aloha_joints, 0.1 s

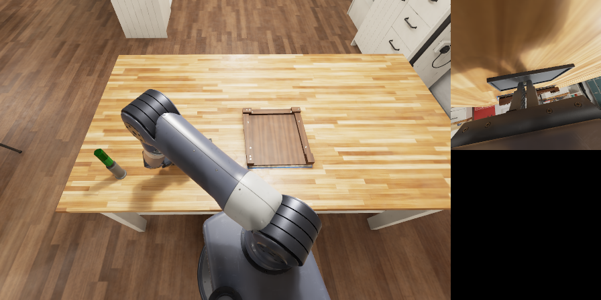R joints -41 78 75 -52 66 -27, 471 146 781, 23 -75 -61, 95 30 0, 6. Torso joints 571. Base. Camera 8 140 1580, 50 -11 -86, -22 -98 0
[-0.720, 1.358, 1.310, -0.914, 1.154, -0.472, 0.05, 0.571, 0.000, 0.000, 0.000]

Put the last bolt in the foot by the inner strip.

[-0.702, 1.324, 1.334, -0.912, 1.152, -0.442, 0.00, 0.571, 0.000, 0.000, 0.000]
